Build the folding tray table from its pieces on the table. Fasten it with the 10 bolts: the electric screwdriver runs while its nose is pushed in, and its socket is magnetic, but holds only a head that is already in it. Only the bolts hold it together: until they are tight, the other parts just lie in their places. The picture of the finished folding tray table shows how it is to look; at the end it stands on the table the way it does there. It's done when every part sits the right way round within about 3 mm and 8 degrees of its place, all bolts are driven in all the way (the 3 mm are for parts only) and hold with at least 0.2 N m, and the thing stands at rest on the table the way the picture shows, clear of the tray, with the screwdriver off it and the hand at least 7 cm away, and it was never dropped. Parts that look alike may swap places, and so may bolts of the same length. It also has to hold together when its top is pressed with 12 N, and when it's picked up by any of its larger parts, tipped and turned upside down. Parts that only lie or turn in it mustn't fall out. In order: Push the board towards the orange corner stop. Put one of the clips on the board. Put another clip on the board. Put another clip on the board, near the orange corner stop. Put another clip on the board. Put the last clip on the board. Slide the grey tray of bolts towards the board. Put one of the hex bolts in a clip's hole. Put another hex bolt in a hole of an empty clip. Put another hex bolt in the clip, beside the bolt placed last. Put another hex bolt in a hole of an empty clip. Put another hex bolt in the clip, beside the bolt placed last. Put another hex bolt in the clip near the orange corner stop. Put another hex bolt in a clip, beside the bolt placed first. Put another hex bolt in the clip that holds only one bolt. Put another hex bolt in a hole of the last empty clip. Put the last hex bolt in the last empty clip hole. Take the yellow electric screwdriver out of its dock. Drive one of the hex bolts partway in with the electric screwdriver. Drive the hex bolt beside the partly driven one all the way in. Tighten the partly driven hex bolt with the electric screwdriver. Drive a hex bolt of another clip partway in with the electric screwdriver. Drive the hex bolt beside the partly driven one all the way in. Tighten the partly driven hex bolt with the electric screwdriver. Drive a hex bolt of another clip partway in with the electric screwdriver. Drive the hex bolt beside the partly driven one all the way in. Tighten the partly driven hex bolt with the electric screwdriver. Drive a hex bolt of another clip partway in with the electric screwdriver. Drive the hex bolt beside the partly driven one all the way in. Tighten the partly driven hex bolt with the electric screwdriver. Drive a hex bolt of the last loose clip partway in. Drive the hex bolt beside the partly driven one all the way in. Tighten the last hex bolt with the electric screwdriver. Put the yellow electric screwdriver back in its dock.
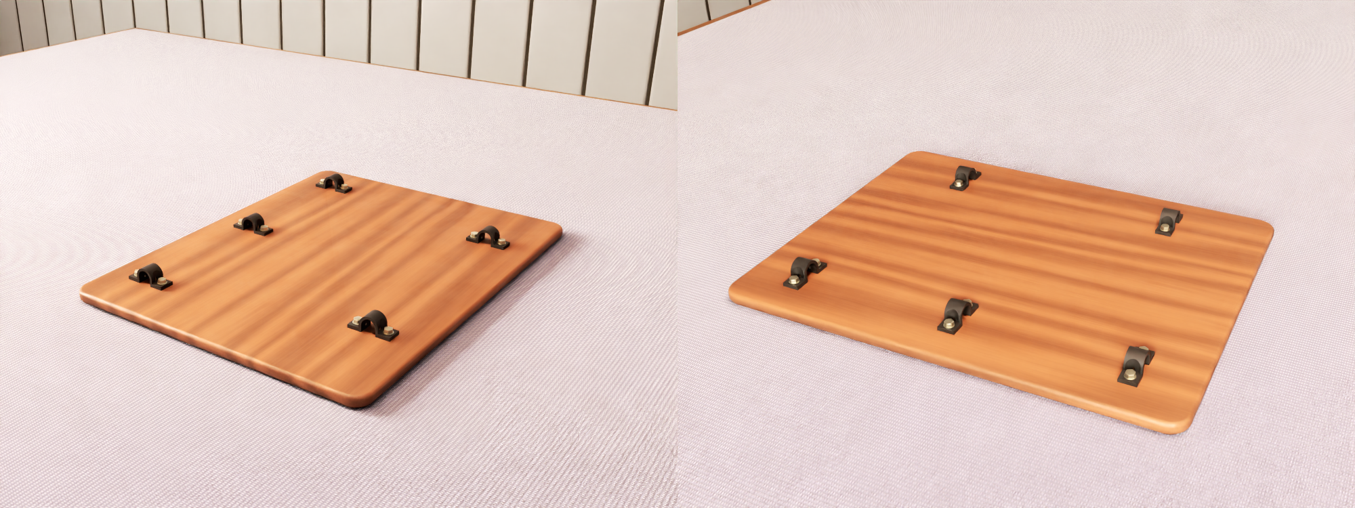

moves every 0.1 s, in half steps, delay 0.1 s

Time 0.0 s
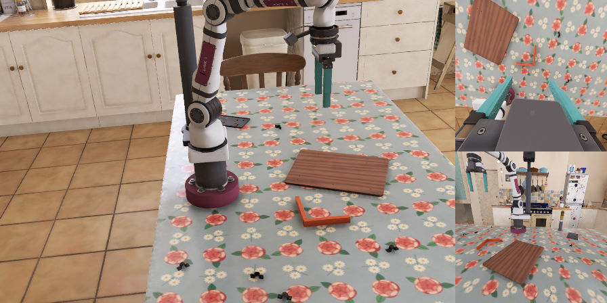C527 R551615533501600500504500400080

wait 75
R507508507500496500500
R517516513500492500500
R531530522500486500500
R543542532500482500500
R552554545500476500500
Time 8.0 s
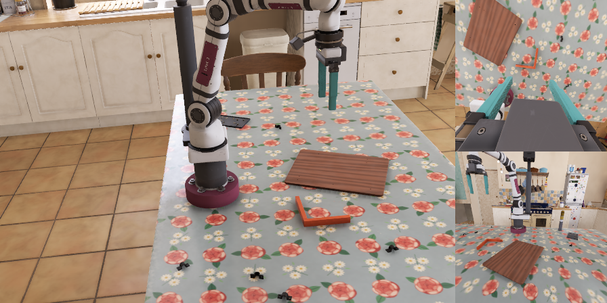C527 R557620537501600500513500401080

R558562554500472500500
R558568562502472498500
R556570566502472498500
R557568568502472498500
R557562568502472498500
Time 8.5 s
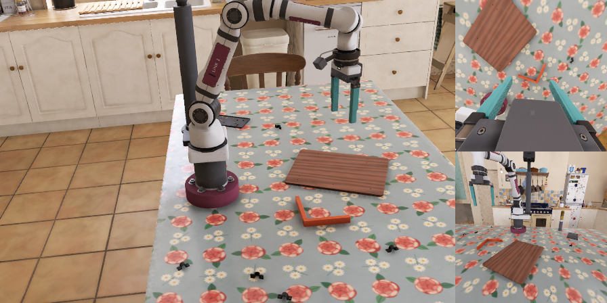C527 R570636551500600500535500406080

R555558570502472498500
R550558574502474498500
R542562577502474498500
R536566578502474498500
R531566581502474498500
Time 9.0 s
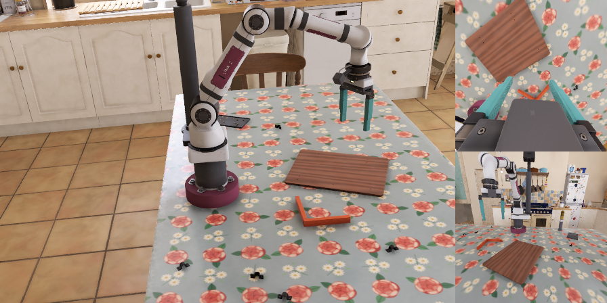C527 R584654573500600500558500419080

R527566582502474498500
R523566585502474498500
R523566585502474498500
R520566586502476498500
R513568585504476497500
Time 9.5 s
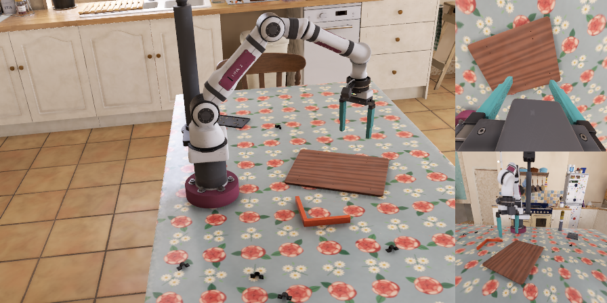C527 R589671594500600500575500434080

R510564588504476497500
R508560590502476500500
R507560593502476500500
R505562593502476498500
R503560585502478498500
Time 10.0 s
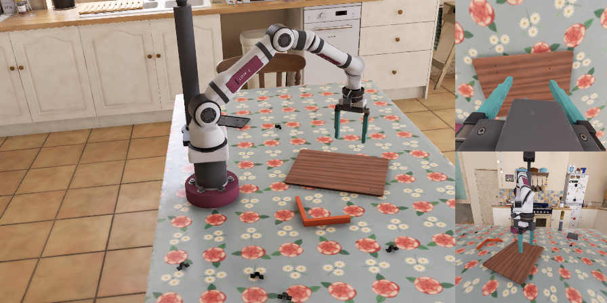C527 R591686615500600500587500450080

R501558573502480498500
R497550558504486499500
R499538543504490499500
R501524526502494498500
R500514512
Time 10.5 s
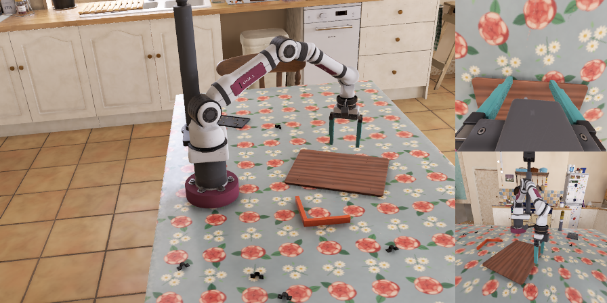C527 R590699631501600501593500463080

hold
R500502500
hold
hold
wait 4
R500504500
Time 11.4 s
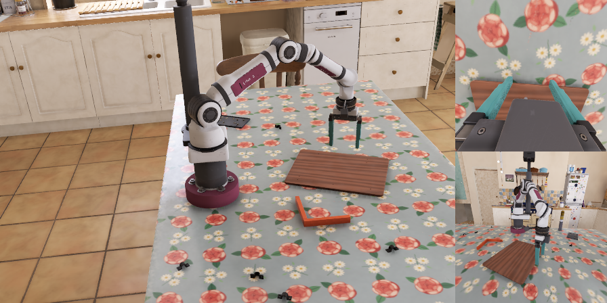C527 R590700632501600501593499463080

R500508500
R502512498500498502500
R501516496
R501520494
R498520492
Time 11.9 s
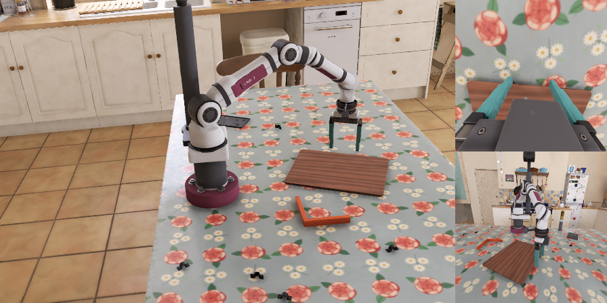C527 R591703631500600501593500463080

R496516489
R495512485
R494506481
R491504475
R490502473
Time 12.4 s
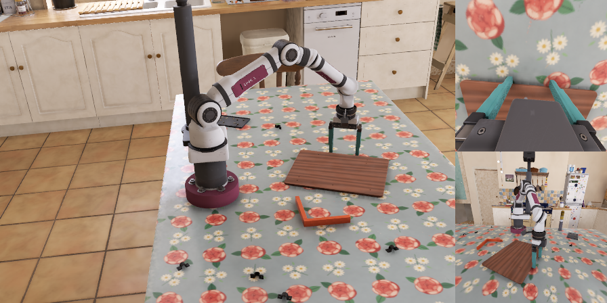C527 R589706627501600502593500463080

R489500474
R489500474
R489502474
R492500479
R495498485
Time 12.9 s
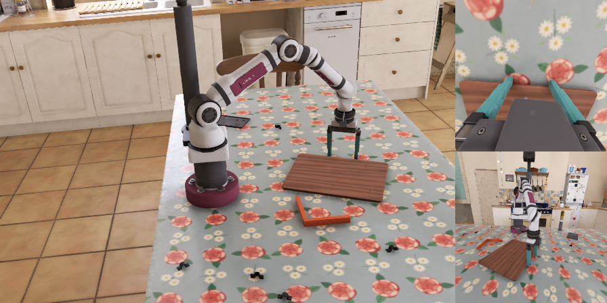C527 R587706621501600501593500463080

R498494492
R500490498
R501484504
R501480506
R501478506
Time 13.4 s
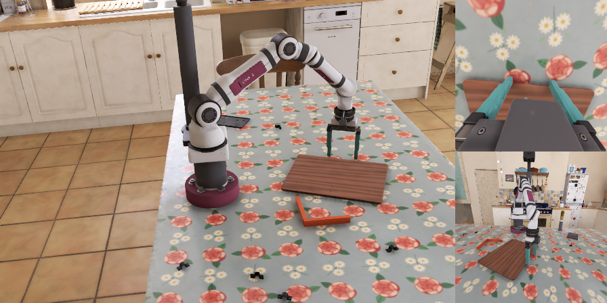C527 R587704620501600501593500463080

R501478506
R503480505
R503484504
R500490500
hold
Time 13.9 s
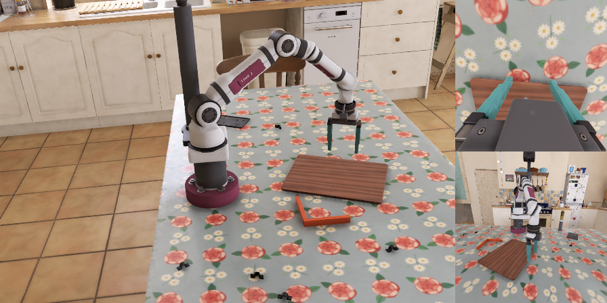C527 R587699621501600501593500463080

R500500500
hold
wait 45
R498498509500496500500
R496498521500492500494
R492498540500486500500
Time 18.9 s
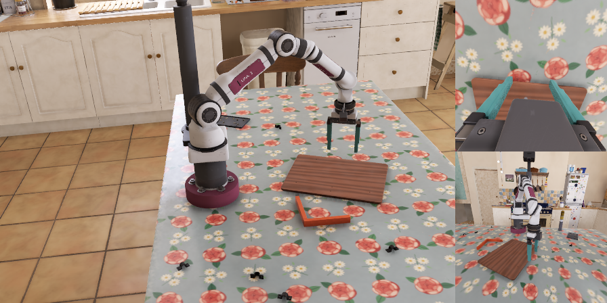C527 R587698622501600501594500465080

R486498560500480500488
R476498581500472500500
R466498595502468500493
R460498602502466500500
R451500602502464500493
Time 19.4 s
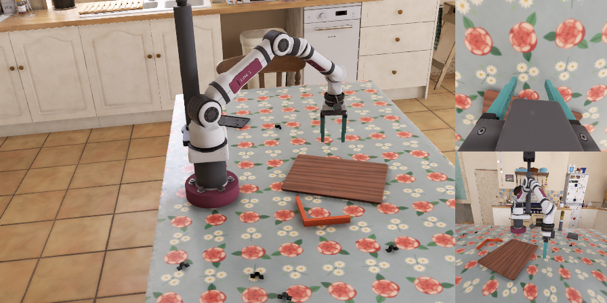C527 R580698641501600501599499487060

R447500601502464500500
R443498599502466500493
R440500594500466502500
R436502589502464502494
R430502586502466502500
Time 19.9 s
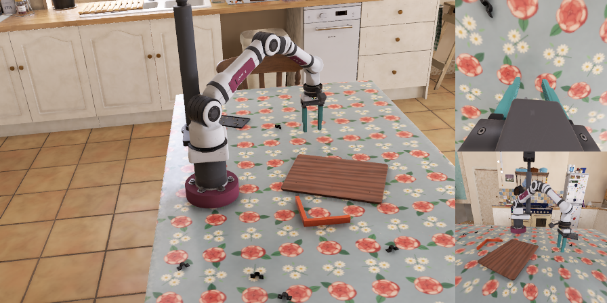C527 R565698667500600500598500519040

R423500585502466500497
R420502580502466500500
R421504575502466502500
R430506565502470502500
R440506555502474502500
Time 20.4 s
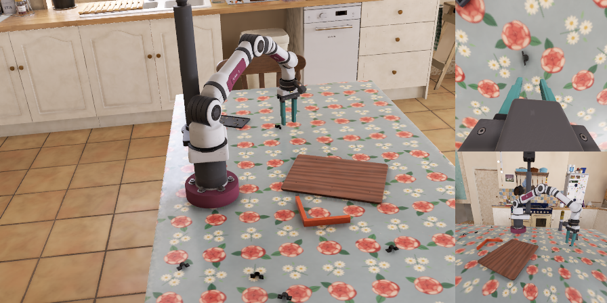C527 R545698687500600501588499548037

R455508540502482502500
R468512525500488502500
R482510512
R493508506
R498506500502500500500
